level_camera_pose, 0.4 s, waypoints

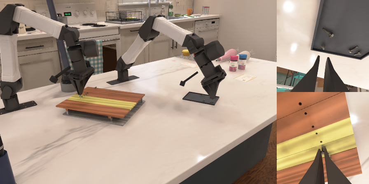R -271 381 968, 12 97 20, -84 -1 54, 6. L 319 415 967, 49 83 -26, 47 0 88, 12. Camera 1209, -1 37 93, 100 3 0
R432595492512597520416499554006 L580604492549583474547500588012

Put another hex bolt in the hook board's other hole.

R432597492509598517416499554000 L580608492550584477543500590012
